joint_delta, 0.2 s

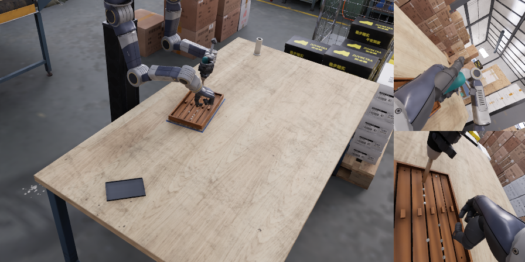R joints 7 28 -5 80 35 -89 -58, 527 -127 65, 0 0 -100, 48 88 0, 4, tips 18 33 106, 18 61 108, 6 44 75, -10 40 66, -21 39 60. L joints 37 2 -44 90 102 -62 5, 419 -44 218, -28 -93 22, -96 29 2, 0, tips 65 -96 78, 21 -44 88, 5 -37 80, -11 -34 73, -30 -53 78. Torso joints 575. Base. Camera 1277 -1450 1115, -40 68 -62, 83 55 7

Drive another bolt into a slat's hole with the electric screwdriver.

R500499500501500500500501t500500500i500499500m500500500r500500500l500500501 L507487507532477491527500t500501502i500501494m500499495r500500497l500500499 B500500500
